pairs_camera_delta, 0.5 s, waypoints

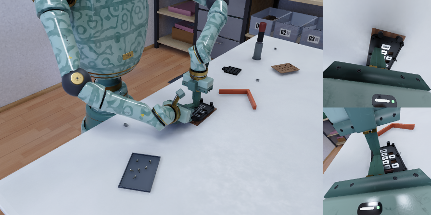R 115 -3 1185, 60 -17 78, 78 35 -52, 0. L 137 -18 1208, 0 83 55, 78 35 -52, 0. Base. Camera 1446, 0 -83 -55

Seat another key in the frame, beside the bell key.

R: position x=+0 y=+2 z=+0 | base forward=+0 left=+0 turn_left=+0.0
